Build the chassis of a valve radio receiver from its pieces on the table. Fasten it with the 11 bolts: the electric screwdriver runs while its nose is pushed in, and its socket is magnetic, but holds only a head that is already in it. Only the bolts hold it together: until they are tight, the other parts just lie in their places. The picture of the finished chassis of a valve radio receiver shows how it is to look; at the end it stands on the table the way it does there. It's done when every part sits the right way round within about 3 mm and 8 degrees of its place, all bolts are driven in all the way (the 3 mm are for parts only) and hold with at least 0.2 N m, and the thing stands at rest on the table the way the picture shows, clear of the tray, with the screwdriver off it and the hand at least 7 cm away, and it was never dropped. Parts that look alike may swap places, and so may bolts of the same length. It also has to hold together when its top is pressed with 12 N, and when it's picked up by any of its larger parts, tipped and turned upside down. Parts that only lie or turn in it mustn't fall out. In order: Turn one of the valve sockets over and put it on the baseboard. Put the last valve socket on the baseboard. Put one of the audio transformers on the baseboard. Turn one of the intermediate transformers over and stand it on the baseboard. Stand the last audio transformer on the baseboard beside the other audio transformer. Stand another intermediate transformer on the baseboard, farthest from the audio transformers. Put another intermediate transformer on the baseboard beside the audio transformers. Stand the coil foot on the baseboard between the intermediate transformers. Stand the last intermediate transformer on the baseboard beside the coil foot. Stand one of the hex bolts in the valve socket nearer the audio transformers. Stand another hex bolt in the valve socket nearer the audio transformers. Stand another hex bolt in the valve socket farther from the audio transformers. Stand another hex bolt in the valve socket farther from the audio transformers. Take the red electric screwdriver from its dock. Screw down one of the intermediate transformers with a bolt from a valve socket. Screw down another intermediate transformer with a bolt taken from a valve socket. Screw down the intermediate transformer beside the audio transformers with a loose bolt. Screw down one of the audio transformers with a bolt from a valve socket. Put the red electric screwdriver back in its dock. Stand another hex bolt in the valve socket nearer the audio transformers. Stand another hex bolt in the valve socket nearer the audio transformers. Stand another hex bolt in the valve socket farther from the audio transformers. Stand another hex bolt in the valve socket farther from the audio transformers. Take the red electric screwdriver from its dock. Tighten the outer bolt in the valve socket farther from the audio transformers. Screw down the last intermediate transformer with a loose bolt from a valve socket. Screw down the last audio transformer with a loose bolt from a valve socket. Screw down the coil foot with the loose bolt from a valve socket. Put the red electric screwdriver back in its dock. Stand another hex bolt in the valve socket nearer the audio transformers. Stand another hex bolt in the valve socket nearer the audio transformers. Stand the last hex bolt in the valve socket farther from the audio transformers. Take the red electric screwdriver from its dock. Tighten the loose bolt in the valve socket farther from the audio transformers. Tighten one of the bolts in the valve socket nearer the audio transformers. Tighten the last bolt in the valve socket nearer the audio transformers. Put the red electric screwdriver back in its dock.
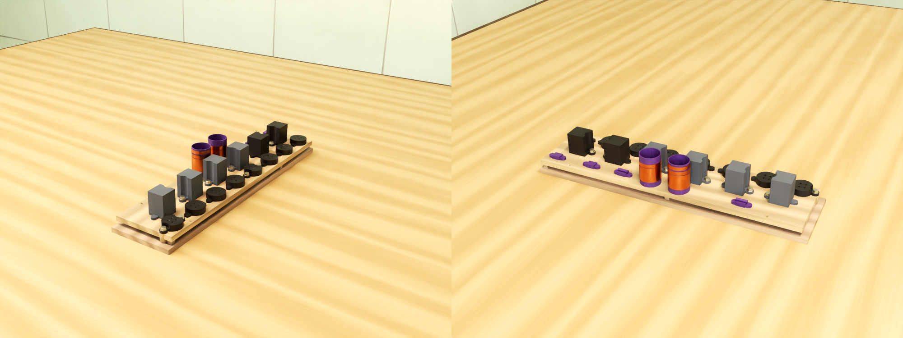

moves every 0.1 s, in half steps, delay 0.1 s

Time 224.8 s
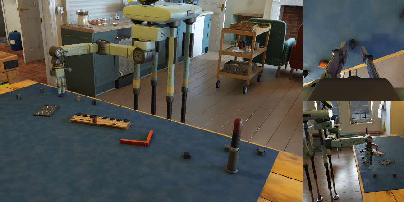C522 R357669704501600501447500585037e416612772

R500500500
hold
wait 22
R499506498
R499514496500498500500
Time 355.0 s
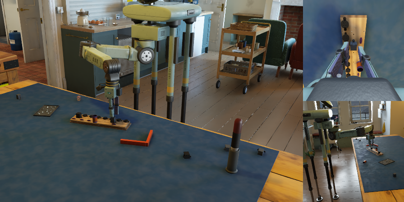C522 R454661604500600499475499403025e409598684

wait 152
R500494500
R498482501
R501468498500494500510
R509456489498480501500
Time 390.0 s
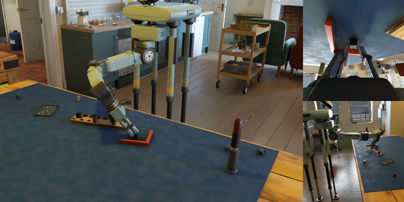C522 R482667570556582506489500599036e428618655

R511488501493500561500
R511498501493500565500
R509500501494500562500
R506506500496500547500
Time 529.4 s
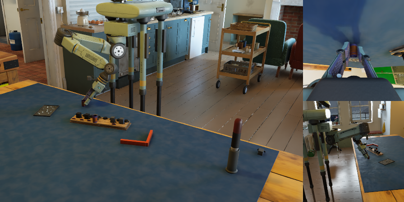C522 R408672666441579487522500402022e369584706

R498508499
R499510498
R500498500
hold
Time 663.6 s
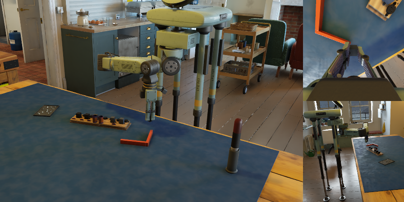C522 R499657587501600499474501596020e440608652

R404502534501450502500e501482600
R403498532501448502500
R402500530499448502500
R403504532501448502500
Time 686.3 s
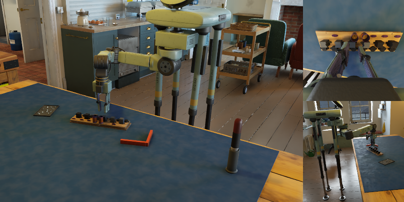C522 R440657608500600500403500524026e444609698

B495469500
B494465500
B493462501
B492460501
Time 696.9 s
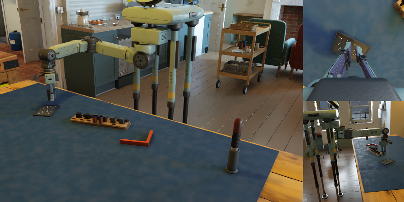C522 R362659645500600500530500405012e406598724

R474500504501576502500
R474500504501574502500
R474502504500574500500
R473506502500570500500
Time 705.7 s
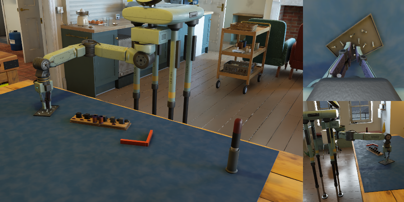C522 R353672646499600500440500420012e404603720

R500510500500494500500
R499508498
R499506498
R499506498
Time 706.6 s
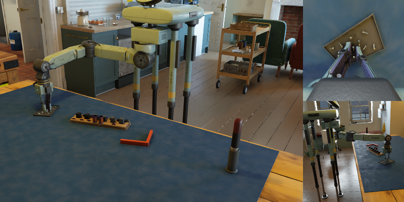C522 R353675646499600500442500418012e404604720

hold
hold
hold
hold
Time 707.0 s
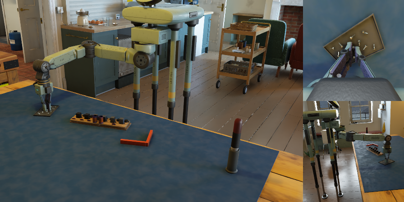C522 R353675646500600500442500418006e404604720

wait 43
R500496500
R500482500
R499460498
R499434498500498500500
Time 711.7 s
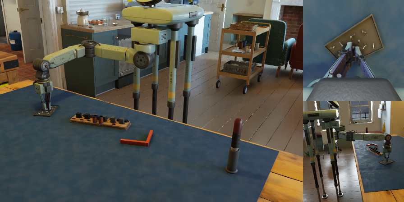C522 R353672646499600500442500418006e404604720

R510422491500488500500
R535432479500474500500
R560454465499458498500
R578480455501448498500
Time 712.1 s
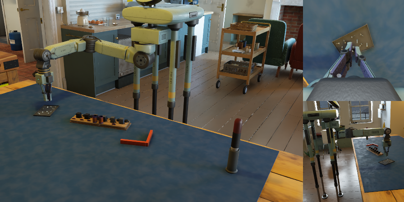C522 R358657642499600500454499411006e405596720

R586498446502442499500
R586502445500442500500
R586500445499442498500e494508479
R588496446499440498500
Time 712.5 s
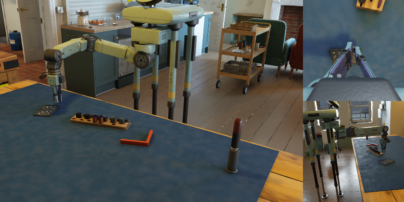C522 R379656629499600500502500400006e405595716

R586498446500442500500
R589500443500442500500
R587502442501442498500
R583504443501442498500
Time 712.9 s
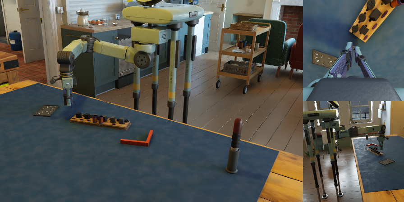C522 R395656619499600500539501408006e404595710

R584502445499440498500
R586500445499440498500
R587500442499442498500
R585500443500442500500
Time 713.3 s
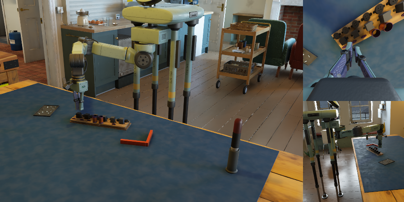C522 R416656605500600501578501438006e403595694

R583500443500442500500
R581498444499442498500e509512428
R582498446499442498500
R582498446498442501500
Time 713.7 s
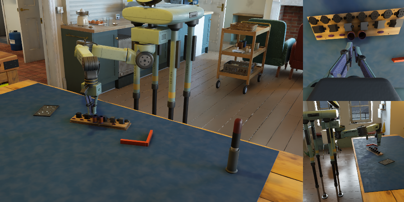C522 R432656594500600501596500473006e404596682

R582498446498444501500
R585500449499444498500
R585502451499442498500
R587502450500442500500
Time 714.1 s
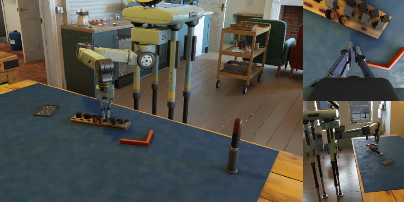C522 R450656583500600501599500516006e409597665

R589502448500442500500
R586502446498442501500
R581500444498442499500
R583498443499442498500
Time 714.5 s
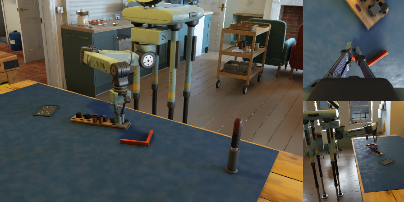C522 R469656571499600500582501557006e418598648

R583498443500442500500
R584500445498442501500
R582502448498444499500
R573502453498450499500
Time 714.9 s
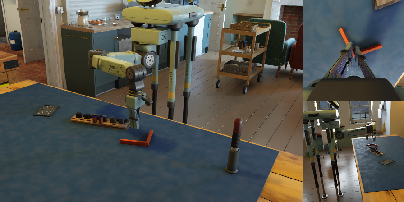C522 R488656559499600501549500587006e432599632

R560510463498458499500
R540524475498472501500
R523536485500484500500
R510542491
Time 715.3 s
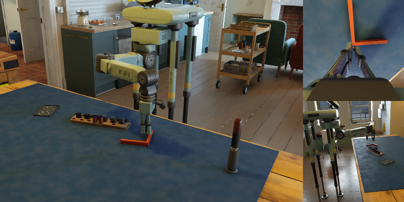C522 R499660552499600500524500597006e443602623

R503540495
R499534498
R500526500
hold
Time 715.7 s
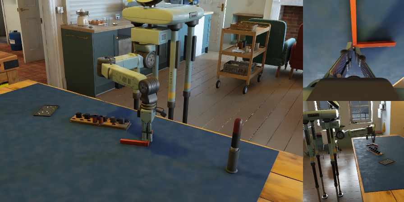C522 R500668551500600501522500597006e445606622

hold
hold
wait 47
R500502500
R500506500
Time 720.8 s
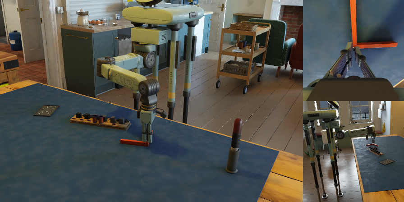C522 R500669551500600500522500597006e444607622

R500510500
R500508500
R500504500
R500504500
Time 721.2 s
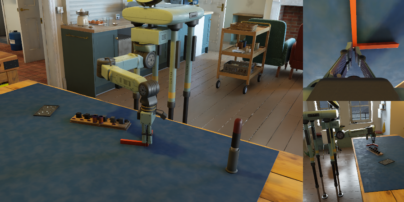C522 R500670551500600500522500597006e444607622

R500504500
R502504499
R502504501
hold
R501506502
hold
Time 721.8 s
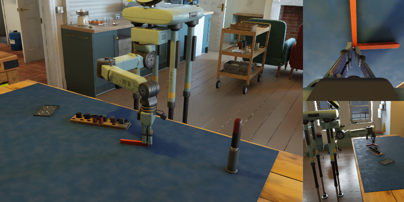C522 R500671551500600500522500597006e444608622

hold
R501506502500498500500
hold
R501506502500500500500
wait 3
R501506502500500500503
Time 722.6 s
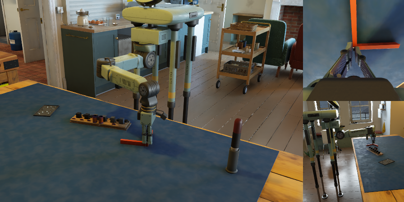C522 R500671551499600500522501598006e444608622

R501504502
R501502502502500499507
R501498502500500492500
R499496502498498480500
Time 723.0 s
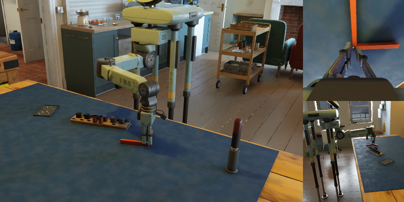C522 R500671551500600500522500598013e444608622

R494496502495498462500
R493496498491498449500
R491498499488498441500
R489498499488498439500e448596562
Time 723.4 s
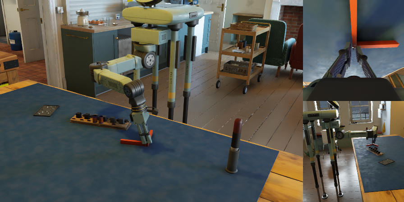C522 R499670551530595495520499598013e434615629

R490500501487498437500
R492502500488496439500
R492504500488496439500
R494504502489498443500
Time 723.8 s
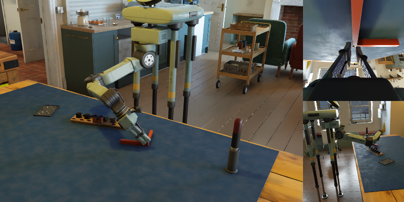C522 R497670551570571488517500599013e425636642

R496502501490500453500
R498502501492500467500
R500502500496500480500
hold
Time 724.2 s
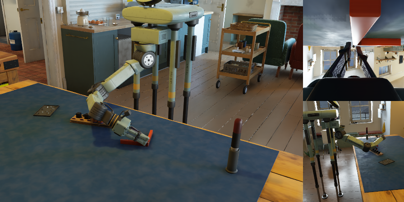C522 R496670551588545484517501599013e428653649

hold
hold
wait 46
R498502501
R498504501
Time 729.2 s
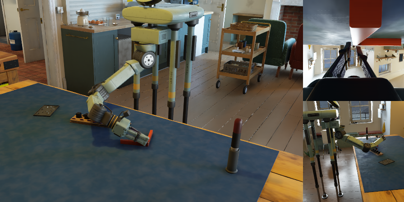C522 R496670551589544484517501599013e428654650

R499504502
hold
R500502500
hold
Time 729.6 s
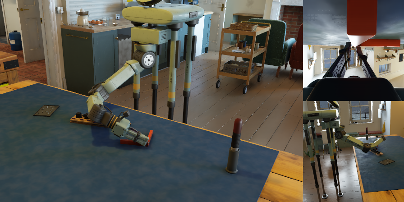C522 R496671552589544484517501599013e428655650

R500500500
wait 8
R500502500
hold
hold
hold
R500504500
hold
hold
hold
hold
hold
hold
hold
R500502500
R500500500501498502493
hold
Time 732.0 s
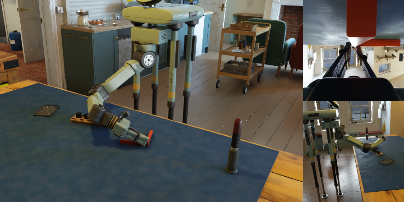C522 R496671552589543484517501599013e428655650

hold
hold
hold
R500500500500502500497
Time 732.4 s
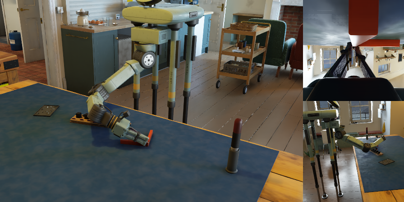C522 R496671552589544485516501599006e428654650

hold
R500500500500500500500
hold
hold
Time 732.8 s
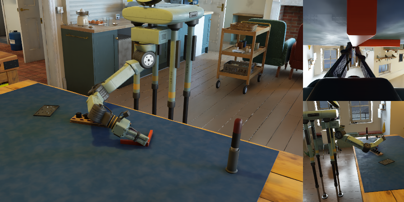C522 R496671552588544485517501599006e428654650

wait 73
R499490498
R499474498
R498448501502502501500
R495424504509504501500
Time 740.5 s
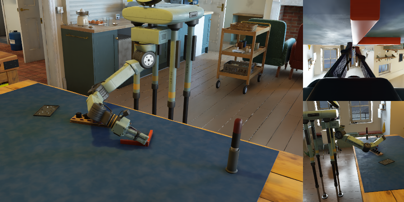C522 R496668552588544485517500599006e428653650

R482432516526514503500
R468464533550526506500
R458488542563534508500
R455496545565538507500
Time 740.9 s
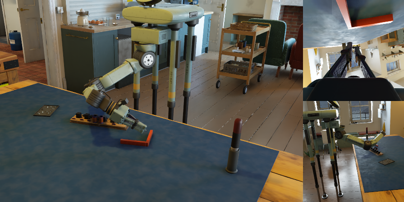C522 R492656555585550485528482594006e422644651

R457500544563542508500
R457500543566544509500
R456500541562546510500
R457502543560548511500
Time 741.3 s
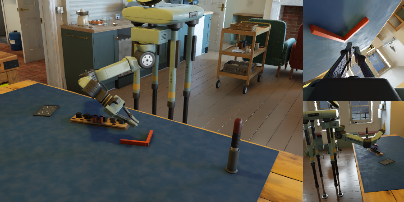C522 R482655565577562486555445562006e413634660

R455502543557550510500
R455502543555552510500
R454502541554556511500
R454502541552558511500
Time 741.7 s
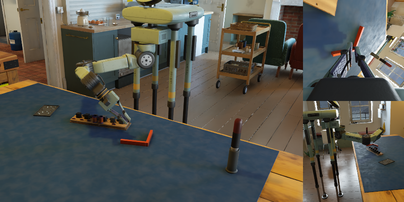C522 R473656574567573488574434510006e407622668

R455500543550558512500
R455500545548558513500
R456502547546562513500
R455502545541564512500
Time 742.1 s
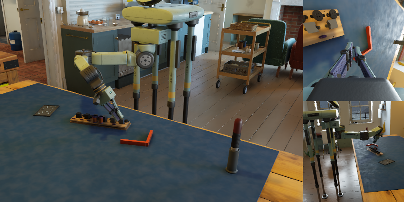C522 R463656583555583490571447454006e404607677

R457500543538564514500
R457502543538566514500
R457502543536566514500
R456502541532566515500e514440531
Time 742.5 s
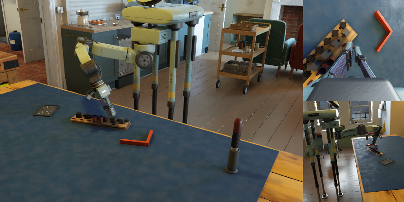C522 R452657595540592492536477409006e405588687

R455500543528568517500e507466536
R455500543526570515500e499490538
R455500545524572516500e497502539
R459500544522572516500e500494535
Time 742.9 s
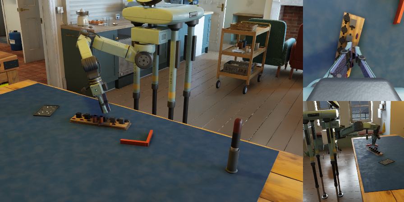C522 R443657603527596494492496400006e406583693

R461498543518574518500e502492535
R459498544516574518500e506482534
R460506539512568517500e503494530
R464512534509556514500
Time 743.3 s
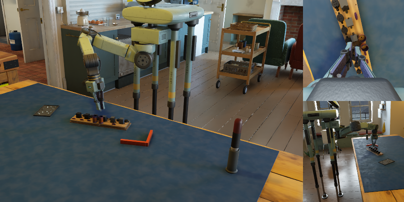C522 R434657612512599497441504419006e407582701

R475526522505538509500e502498512
R486538510504518505500
R495542504501506502500
R498538501
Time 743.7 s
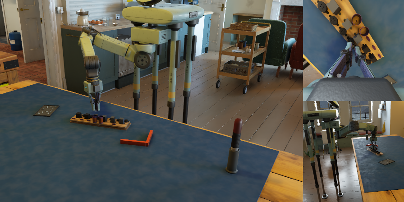C522 R429662618503600499420502441006e407582705

R500526500
hold
R500502500
hold
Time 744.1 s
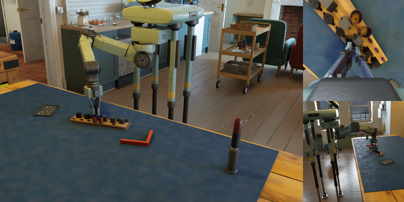C522 R428668618503600498419502441006e406584704

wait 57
R500502500
R501504502
R501506502
R501504502
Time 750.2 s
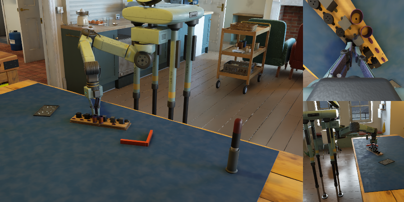C522 R428668618503600498419501441006e406584704

R500504500
R502504499
hold
R502500501
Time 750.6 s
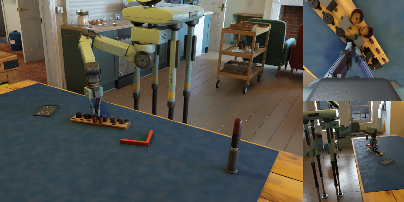C522 R429669618503600498419501441006e406585704

hold
R500502500
hold
hold
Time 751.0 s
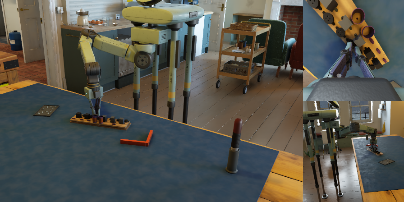C522 R429669618503600498419501441006e406585704

hold
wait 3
R500502500500500500503
hold
R500500500
